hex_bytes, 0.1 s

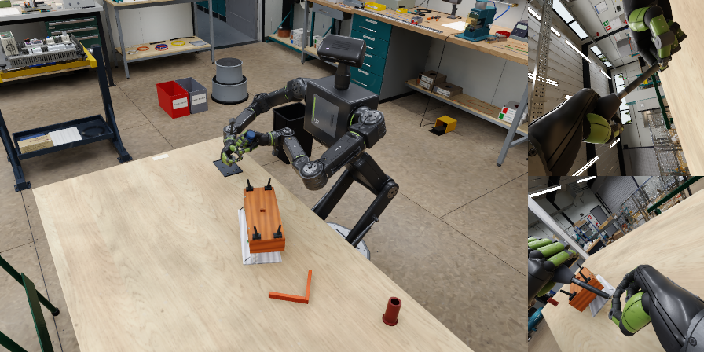R -95 985 1559, 66 22 -72, -74 0 -67, 0, tips 18 40 106, 19 51 108, 6 44 64, -10 43 56, -22 42 51. L -92 879 1475, -61 21 -76, 78 31 -54, 0, tips 16 -43 124, 17 -53 123, 6 -42 79, -10 -38 75, -23 -36 73. Base. Camera 1103, 1 56 83, 100 -2 0

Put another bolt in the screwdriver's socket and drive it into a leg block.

80E80B805800800800FFF7F47EE80D80080980E800800800800800800800800800800800800800800800FFF800800800800800800800800800800800800800800800800800800
